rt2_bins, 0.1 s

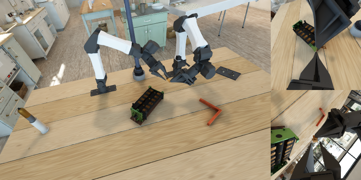R 254 120 157, 78 40 -47, -3 79 61, 23. L 272 149 139, 3 -79 -62, -91 23 -34, 0. Camera 820 -148 682, -70 9 -70, 23 97 -11

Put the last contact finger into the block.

0 129 129 128 128 128 128 175 128 128 128 128 128 128 255
